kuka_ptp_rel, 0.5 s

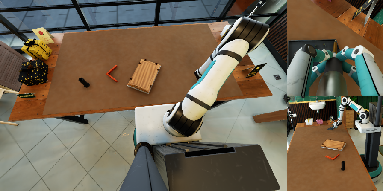R joints 40 51 116 -143 48 -68, 459 -480 62, 28 -82 -51, -90 -2 -45, 21, tips 0 -22 144, 17 -6 141, 10 13 140, -11 14 142, -19 -7 143. Torso joints 675. Base. Camera -1 179 836, 38 -4 -92, -10 -100 0

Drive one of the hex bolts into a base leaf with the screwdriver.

PTP_REL {A1 0.20, A2 0.35, A3 -0.48, A4 -0.32, A5 -0.22, A6 -0.24}
GRIP(5.9)
